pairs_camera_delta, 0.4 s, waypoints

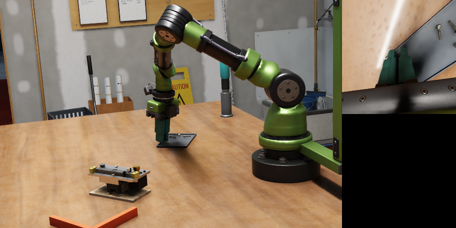R -28 73 1655, -4 95 31, 72 -19 67, 8. Camera 455, -7 -97 -22

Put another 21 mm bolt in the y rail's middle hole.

position x=-17 y=-30 z=-40 rotation rx=-1.3 ry=-11.2 rz=+5.0 grip=-8
